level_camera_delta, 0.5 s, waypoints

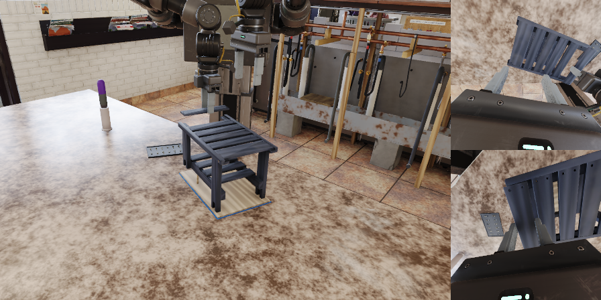R -49 382 1101, -1 100 0, 47 0 -88, 37. L 67 226 910, -1 100 0, -57 0 82, 70. Base. Camera 624, 1 44 90, 100 -3 0

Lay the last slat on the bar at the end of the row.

R503510499500498500490 L499500500500500500500 B500500500
